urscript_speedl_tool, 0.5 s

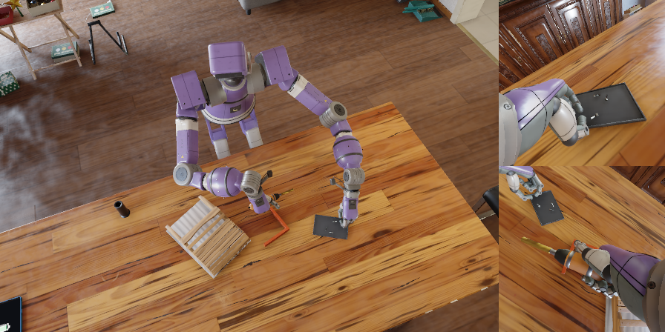R -56 1497 774, -12 82 55, 36 55 -75, 0, tips 66 96 78, 21 31 75, 5 28 62, -11 27 53. L 283 1617 727, -21 98 -2, -10 0 100, 0, tips 17 -36 107, 18 -58 108, 6 -43 75, -10 -41 66. Base. Camera 2397, -6 84 53, 100 7 0

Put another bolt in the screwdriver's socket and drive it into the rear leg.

speedl(in_tool([-0.007, 0.034, 0.051, 0.00, 0.00, 0.00]), a=5) # right
rq_move(255) # right
set_thumb([0.000, 0.000, 0.000]) # right
set_index([0.000, 0.000, 0.000]) # right
set_middle([0.000, 0.000, 0.000]) # right
set_ring([0.000, 0.000, 0.000]) # right
speedl(in_tool([0.000, 0.003, 0.000, 0.00, 0.00, 0.00]), a=5) # left
rq_move(254) # left
set_thumb([0.000, 0.000, 0.000]) # left
set_index([0.000, 0.000, 0.000]) # left
set_middle([0.000, 0.000, 0.000]) # left
set_ring([0.000, 0.000, 0.000]) # left
set_base([0.000, 0.000, 0.000])
